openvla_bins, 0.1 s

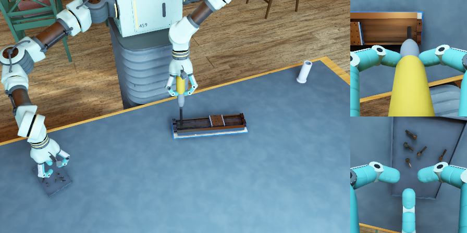R -449 189 1116, 0 68 73, -95 22 -20, 26, tips 0 -21 132, 18 11 133, -18 11 132. L 24 -90 1192, 3 86 50, -81 31 -50, 24, tips 0 23 132, 17 -9 132, -16 -9 132. Base. Camera 986, 0 -68 -73

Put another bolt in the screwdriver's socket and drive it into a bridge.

128 128 128 128 128 128 47 128 128 128 128 128 128 128 128 128 128 128 128 128 128 128 16 128 128 128 128 128 128 128 128 128 128 128 128
